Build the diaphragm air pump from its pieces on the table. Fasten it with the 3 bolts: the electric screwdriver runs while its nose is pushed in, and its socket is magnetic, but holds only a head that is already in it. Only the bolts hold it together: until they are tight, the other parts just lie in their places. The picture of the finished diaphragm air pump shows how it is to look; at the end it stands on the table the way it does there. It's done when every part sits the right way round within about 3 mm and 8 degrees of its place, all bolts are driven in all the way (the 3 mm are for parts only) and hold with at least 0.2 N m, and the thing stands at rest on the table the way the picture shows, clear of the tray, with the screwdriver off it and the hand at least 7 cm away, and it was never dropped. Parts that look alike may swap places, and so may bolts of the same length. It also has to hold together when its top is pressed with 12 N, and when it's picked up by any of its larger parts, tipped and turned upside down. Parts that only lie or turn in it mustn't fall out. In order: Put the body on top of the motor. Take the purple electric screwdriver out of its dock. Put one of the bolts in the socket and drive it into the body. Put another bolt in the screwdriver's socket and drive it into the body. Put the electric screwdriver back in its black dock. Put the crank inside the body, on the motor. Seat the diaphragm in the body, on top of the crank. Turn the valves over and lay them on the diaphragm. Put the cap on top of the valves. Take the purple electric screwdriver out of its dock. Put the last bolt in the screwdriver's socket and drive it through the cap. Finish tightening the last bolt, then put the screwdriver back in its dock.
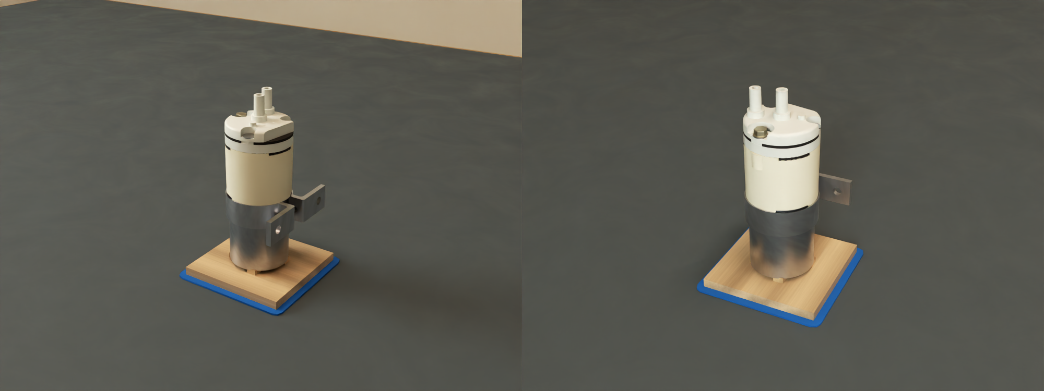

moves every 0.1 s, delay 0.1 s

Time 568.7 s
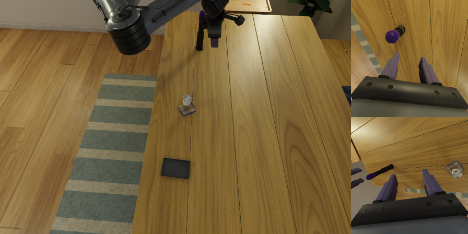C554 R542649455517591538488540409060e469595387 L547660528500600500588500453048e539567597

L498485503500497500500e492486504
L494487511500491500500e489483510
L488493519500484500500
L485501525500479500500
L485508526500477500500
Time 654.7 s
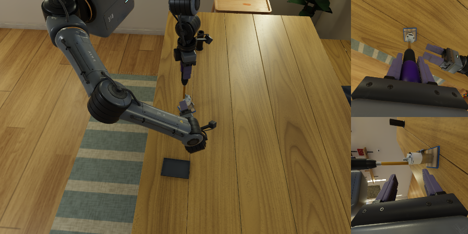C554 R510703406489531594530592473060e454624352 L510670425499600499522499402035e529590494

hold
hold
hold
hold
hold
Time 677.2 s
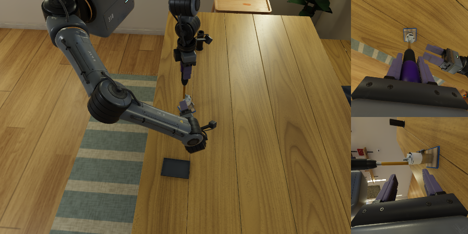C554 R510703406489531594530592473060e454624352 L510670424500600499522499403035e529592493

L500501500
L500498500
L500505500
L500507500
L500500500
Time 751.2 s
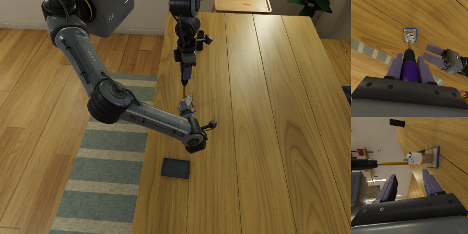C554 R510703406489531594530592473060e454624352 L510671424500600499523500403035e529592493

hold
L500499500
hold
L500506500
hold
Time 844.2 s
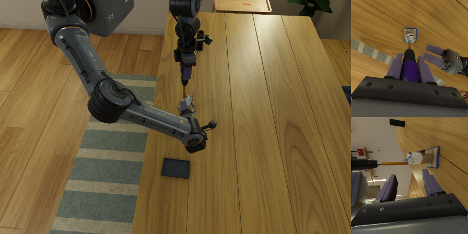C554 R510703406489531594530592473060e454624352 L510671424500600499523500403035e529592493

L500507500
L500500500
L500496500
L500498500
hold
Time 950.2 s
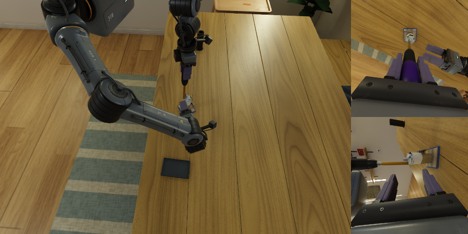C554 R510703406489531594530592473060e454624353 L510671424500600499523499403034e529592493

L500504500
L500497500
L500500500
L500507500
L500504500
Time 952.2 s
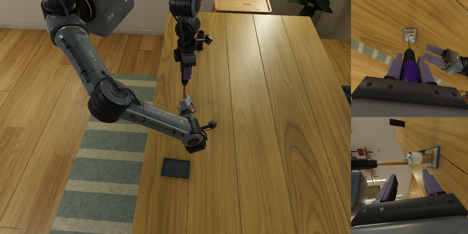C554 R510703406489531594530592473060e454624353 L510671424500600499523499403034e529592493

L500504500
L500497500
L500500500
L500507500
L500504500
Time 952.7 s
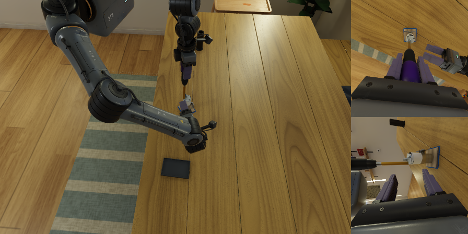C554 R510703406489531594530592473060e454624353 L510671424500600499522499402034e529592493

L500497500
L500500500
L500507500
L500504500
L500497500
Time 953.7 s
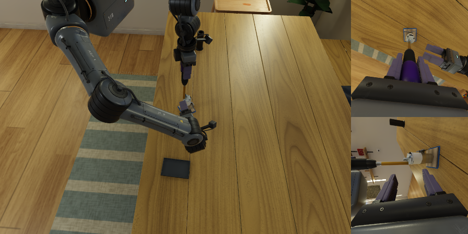C554 R510703406489531594530592473060e454624353 L510670424500600499522499402034e529591494

L500503500
L500508500
L500505500
L500497500
L500500500
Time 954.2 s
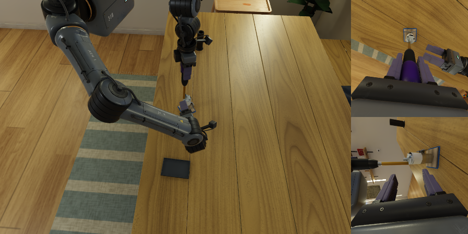C554 R510702406489531594530592473060e454624353 L510671424500600499523499403034e529592493

L500508500
L500505500
L500497500
L500500501
L500507500
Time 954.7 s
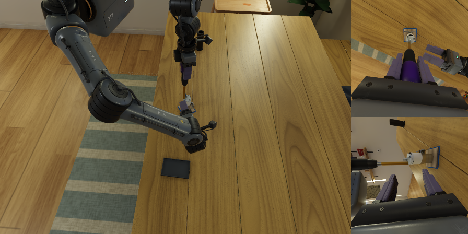C554 R510703406489531594530592473060e454624353 L510670424500600499523499403034e529591493

L500504500
L500497500
L500500500
L500507500
L500504500
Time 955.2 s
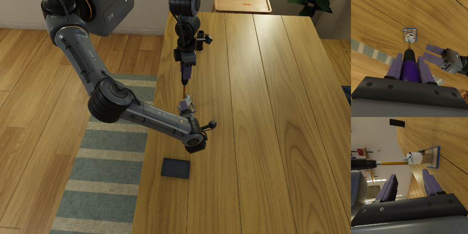C554 R510703406489531595530592473060e454624353 L510671424500600499522499402034e529592494

L500497500
L500500500
L500507500
L500504500
L500497500
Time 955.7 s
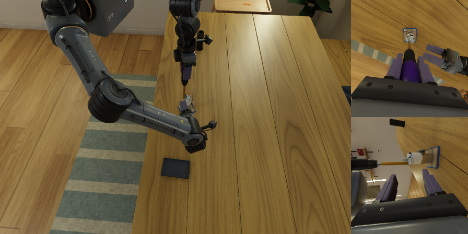C554 R510703406489531594530592473060e454624353 L510671424500600499522499403034e529592493

L500500501
L500507500
L500504500
L500497500
L500500500
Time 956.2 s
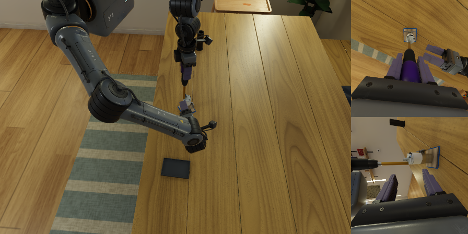C554 R510703406489531594530592473060e454624353 L510671424500600499523499403034e529592493

L500507500
L500504500
L500497500
L500500500
L500507500
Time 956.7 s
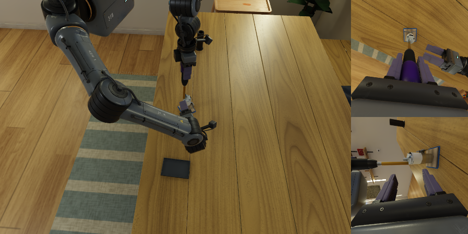C554 R510703406489531594530592473060e454624353 L510671424500600499522499403034e529592493

L500504500
L500497500
L500500501
L500507500
L500505500
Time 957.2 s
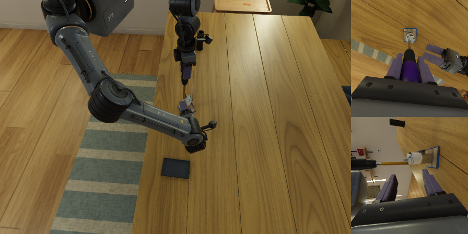C554 R510703406489531594530592473060e454624353 L510671424500600499522499402034e529592494

L500497500
L500499500
L500507500
L500504500
L500497500
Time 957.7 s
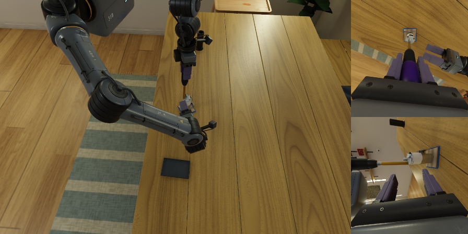C554 R510703406489531594530592473060e454624353 L510671424500600499522499403035e529592493

L500500501
L500507500
L500504500
L500497500
L500500500
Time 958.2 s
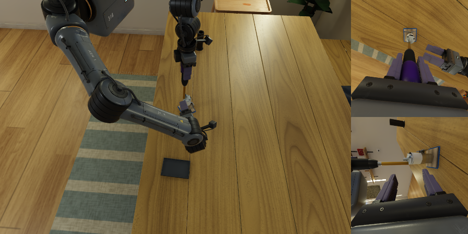C554 R510703406489531594530592473060e454624353 L510671424500600499523499403034e529592494

L500507500
L500504500
L500497500
L500500500
L500507500
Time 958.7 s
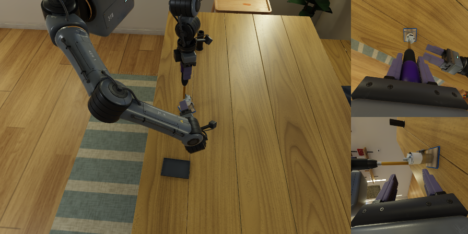C554 R510703406489531594530592473060e454624353 L510671424500600499523499403034e529592493

L500504500
L500497500
L500500501
L500507500
L500504500
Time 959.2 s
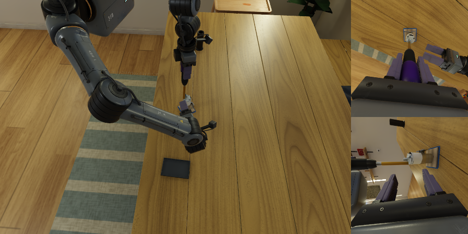C554 R510703406489531594530592473060e454624353 L510671424500600499522499402034e529592494

L500497500
L500500500
L500507500
L500504500
L500497500
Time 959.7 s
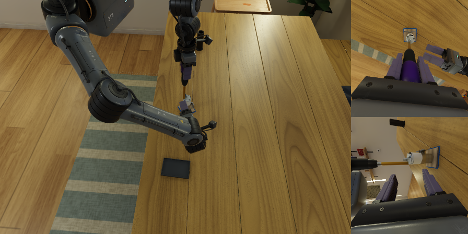C554 R510703406489531594530592473060e454624353 L510671424500600499522499403034e529592494

L500500500
L500507500
L500504500
L500497500
L500500500
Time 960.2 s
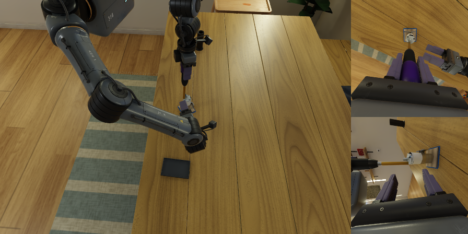C554 R510703406489531594530592473060e454624353 L510671424500600499523499403034e529592493

L500507500
L500505500
L500497500
L500499501
L500507500
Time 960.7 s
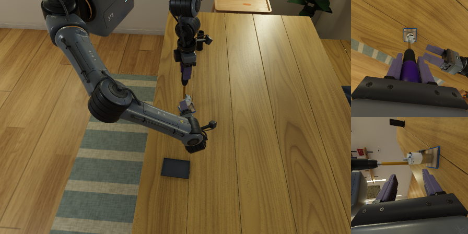C554 R510703406489531594530592473060e454624353 L510671424500600499523499403034e529592493

L500505500
L500497500
L500499500
L500507500
L500505500
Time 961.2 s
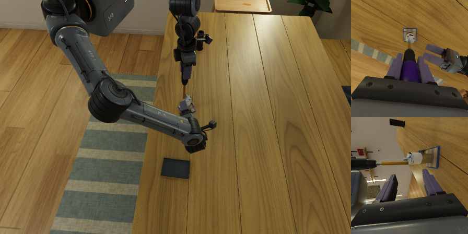C554 R510703406489531595530592473060e454624353 L510671424500600499522499402034e529592494

L500497500
L500499500
L500507500
L500505500
L500497500
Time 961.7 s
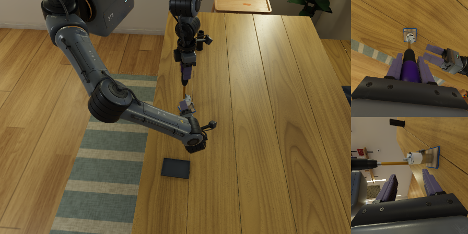C554 R510703406489531594530592473060e454624353 L510671424500600499522499403034e529592493

L500495501
hold
hold
hold
hold
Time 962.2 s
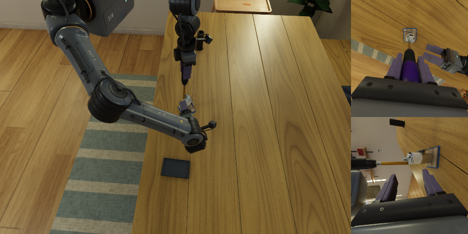C554 R510703406489531594530592473060e454624353 L510670425500600499522499402034e530591494

L500503500
L500508500
L500505500
L500497500
L500500500
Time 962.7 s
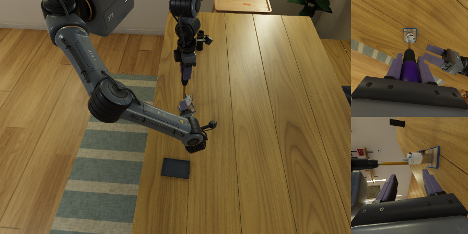C554 R510702406489531594530592473060e454624353 L510671424500600499523499403034e529592494

L500507500
L500504500
L500498500
L500500500
L500507500
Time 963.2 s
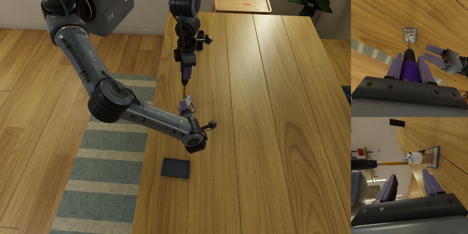C554 R510703406489531594530592473060e454624353 L510671424500600499523499403034e529591493

L500505500
L500497500
L500500501
L500507501
L500504500
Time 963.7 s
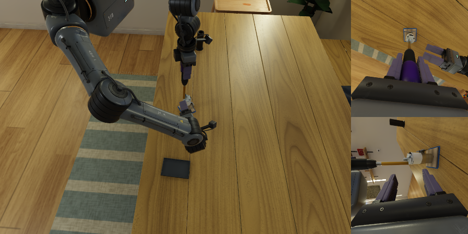C554 R510703406489531594530592473060e454624353 L510671424500600499522499403034e529592494

L500497500
L500500500
L500507500
L500504500
L500497500
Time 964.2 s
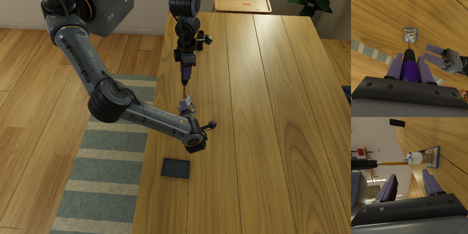C554 R510703406489531594530592473060e454624353 L510671424500600499522499403034e529592493

L500500501
L500507500
L500504500
L500497500
L500500500
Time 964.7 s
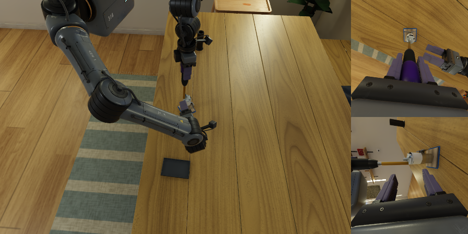C554 R510703406489531594530592473060e454624353 L510671424500600499523499403034e529592493

L500507500
L500504500
L500497500
L500500501
L500507500
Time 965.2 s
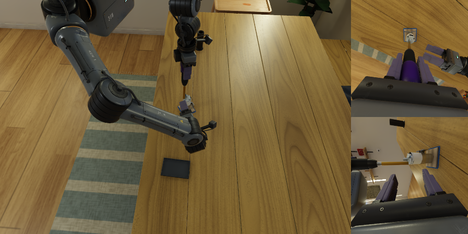C554 R510703406489531594530592473060e454624353 L510671424500600499523499403034e529592493

L500504500
L500497500
L500500500
L500507500
L500504500
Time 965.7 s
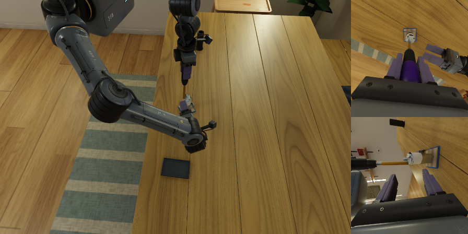C554 R510703406489531595530592473060e454624353 L510671424500600499522499402034e529592494

L500497500
L500500500
L500507500
L500504500
L500497500
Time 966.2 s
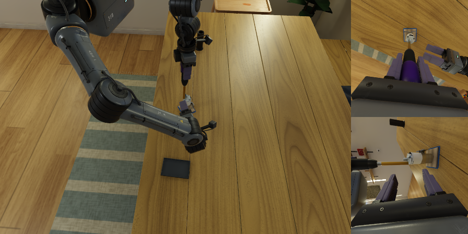C554 R510703406489531594530592473060e454624353 L510671424500600499522499403034e529592493

L500500501
L500507501
L500504500
L500497500
L500500500
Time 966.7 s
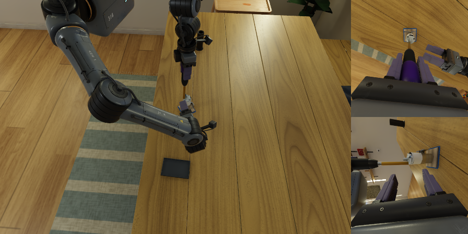C554 R510703406489531594530592473060e454624353 L510671424500600499523499403034e529592494

L500507500
L500504500
L500497500
L500500500
L500507500
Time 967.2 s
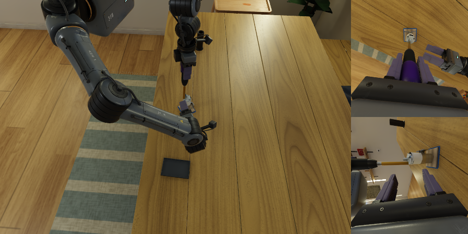C554 R510703406489531594530592473060e454624353 L510671424500600499523499403034e529592493

L500504500
L500497500
L500500501
L500507501
L500504500
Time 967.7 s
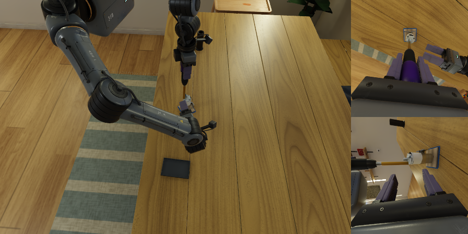C554 R510703406489531594530592473060e454624353 L510671424500600499522499402034e529592494

L500497500
L500500500
L500507500
L500504500
L500497500
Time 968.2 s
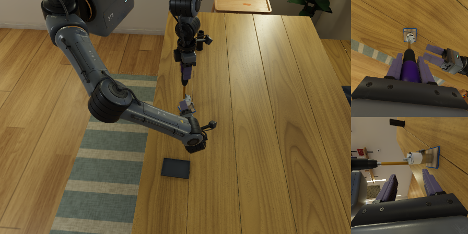C554 R510703406489531594530592473060e454624353 L510671424500600499522499403034e529592494

L500500500
L500507500
L500504500
L500497500
L500500501
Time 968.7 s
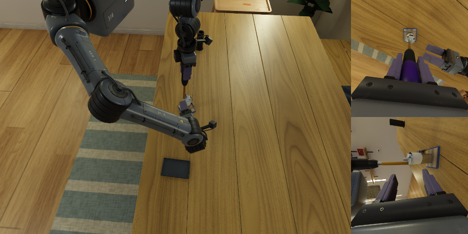C554 R510703406489531594530592473060e454624353 L510671424500600499523499403034e529592493

L500507500
L500504500
L500497500
L500500500
L500507500
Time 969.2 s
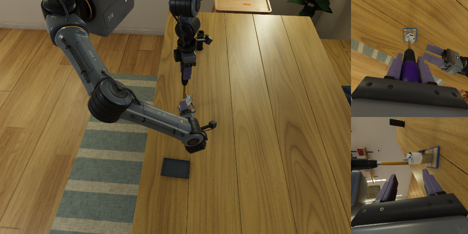C554 R510703406489531594530592473060e454624353 L510671424500600499523499403034e529592493

L500504500
L500497500
L500500501
L500507500
L500504500
